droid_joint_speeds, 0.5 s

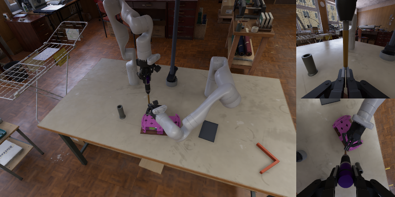R joints 15 21 -35 76 13 86 22, 409 -56 1112, 0 0 -100, 95 -33 1, 31. L joints -6 79 -49 69 -20 78 121, 425 -43 897, -69 -69 -23, -71 71 -1, 2. Camera 1136 250 1712, -66 -28 -69, -32 94 -8

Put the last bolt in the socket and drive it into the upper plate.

[0.00, 0.00, 0.00, 0.00, 0.00, 0.00, 0.00, 0.83, 0.00, 0.00, 0.00, 0.00, 0.00, 0.00, 0.00, 0.85]
